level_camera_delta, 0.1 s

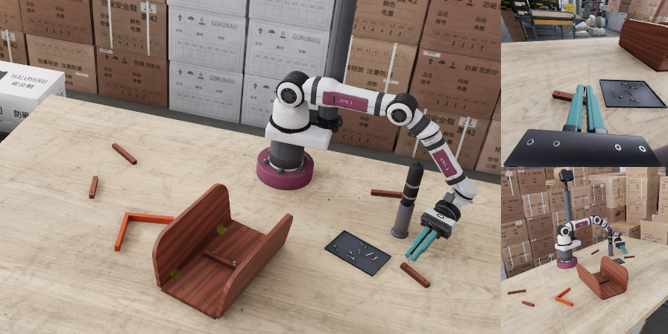R 490 1147 1230, -64 34 -69, -73 1 68, 6. Camera 1195, 4 59 81, 100 -7 0

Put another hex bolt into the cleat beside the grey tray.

R499504500500500500494
